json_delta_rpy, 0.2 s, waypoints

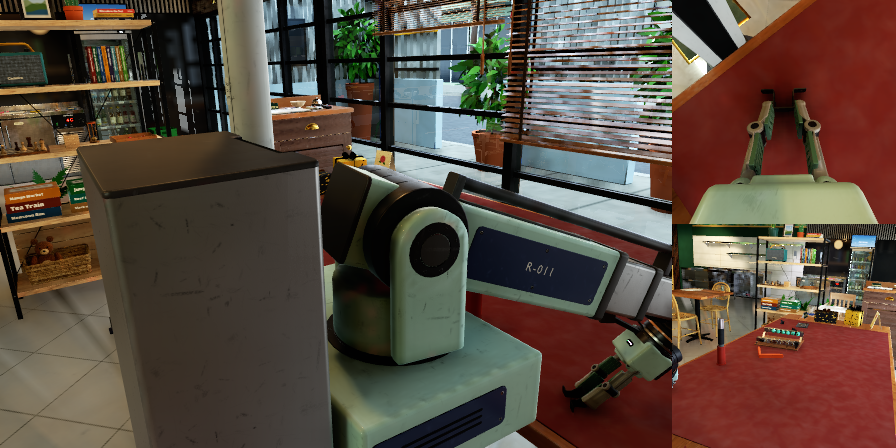R 469 7 22, -52 40 -75, 61 79 0, 26. Base. Camera -269 -438 593, 46 83 -31, 87 -50 -4

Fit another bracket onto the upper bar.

{"arm": {"position": {"x": -0.4, "y": 0.2, "z": 8.5}, "rotation": {"roll": -0.1, "pitch": 0.0, "yaw": 0.0}, "grip": 0.17}, "base": {"forward": 0.0, "left": 0.3, "turn_left": 0.0}}
